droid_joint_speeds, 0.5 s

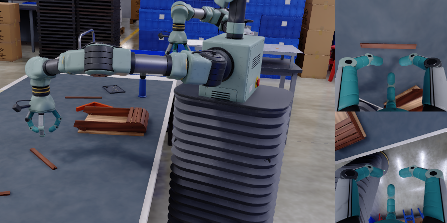R joints 122 61 -102 124 -108 117 -41, 372 -292 268, 1 0 -100, -44 -90 0, 40, tips 0 -28 133, 24 14 132, -25 14 133. L joints 101 45 -121 63 -98 87 -6, 585 424 95, 0 0 -100, 99 10 0, 39, tips 0 28 132, 25 -14 133, -24 -14 133. Torso joints 306. Base. Camera -326 1429 652, 37 -87 -33, -91 -41 5

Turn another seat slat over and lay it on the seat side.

[0.00, 0.00, 0.00, 0.00, 0.00, 0.00, 0.00, 0.72, 0.000, 0.000, 0.000, 0.000, 0.000, 0.000, 0.000, 0.000, 0.000, -0.24, 0.08, 0.04, -0.05, 0.02, -0.23, -0.05, 0.72, 0.000, 0.000, 0.000, 0.000, 0.000, 0.000, 0.000, 0.000, 0.000, 0.000, 0.000, 0.000, 0.000]
